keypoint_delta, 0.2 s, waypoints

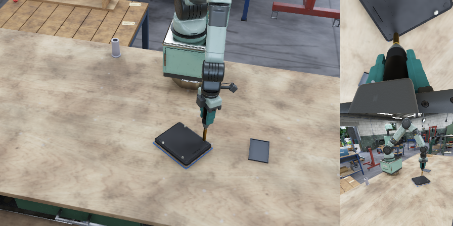R 175 1090 1112, 0 100 0, -43 0 90, 33. Camera 1249, 2 69 72, 100 -3 0

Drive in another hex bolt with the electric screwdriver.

R501504500484499528513499470
